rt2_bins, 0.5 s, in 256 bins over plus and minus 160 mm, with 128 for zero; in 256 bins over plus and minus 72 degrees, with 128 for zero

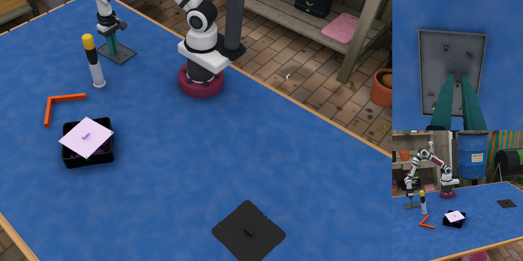R 113 -377 15, 0 -1 -100, 100 6 0, 11. Camera 776 697 961, -47 -44 -77, -68 73 0

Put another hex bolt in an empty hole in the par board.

0 128 128 129 128 128 128 254
